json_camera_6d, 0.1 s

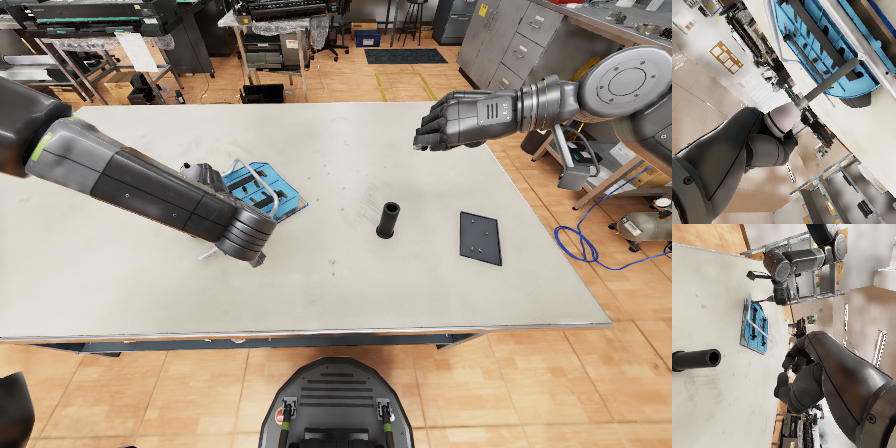R 166 -143 417, -32 -2 95, -95 5 -32, 0, tips 18 36 107, 18 58 108, 7 44 74, -10 40 66, -21 39 59. L -315 -58 444, -99 -2 13, -11 72 -68, 0, tips 36 -63 103, 19 -35 71, 5 -34 71, -9 -30 65, -21 -29 65. Base. Camera 1260, 0 -59 -80
{"right": {"position": [0.166, -0.143, 0.417], "rotation": [0.044, 0.998, 0.035, -0.947, 0.053, -0.317], "gripper": 0.000, "thumb": [0.018, 0.036, 0.107], "index": [0.018, 0.058, 0.108], "middle": [0.007, 0.044, 0.074], "ring": [-0.010, 0.040, 0.066], "little": [-0.021, 0.039, 0.059]}, "left": {"position": [-0.315, -0.058, 0.444], "rotation": [0.084, 0.690, 0.719, -0.106, 0.724, -0.682], "gripper": 0.000, "thumb": [0.036, -0.063, 0.103], "index": [0.019, -0.035, 0.071], "middle": [0.005, -0.034, 0.071], "ring": [-0.009, -0.030, 0.065], "little": [-0.021, -0.029, 0.065]}, "base": [0.000, 0.000, 0.000]}

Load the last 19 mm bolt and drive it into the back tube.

{"right": {"position": [0.166, -0.142, 0.417], "rotation": [0.045, 0.998, 0.035, -0.947, 0.053, -0.317], "gripper": 0.000, "thumb": [0.018, 0.036, 0.107], "index": [0.018, 0.058, 0.108], "middle": [0.007, 0.044, 0.073], "ring": [-0.010, 0.041, 0.065], "little": [-0.021, 0.039, 0.059]}, "left": {"position": [-0.315, -0.059, 0.444], "rotation": [0.085, 0.689, 0.719, -0.106, 0.724, -0.682], "gripper": 0.000, "thumb": [0.034, -0.065, 0.102], "index": [0.021, -0.045, 0.055], "middle": [0.005, -0.045, 0.057], "ring": [-0.011, -0.044, 0.054], "little": [-0.022, -0.041, 0.048]}, "base": [0.000, 0.000, 0.000]}
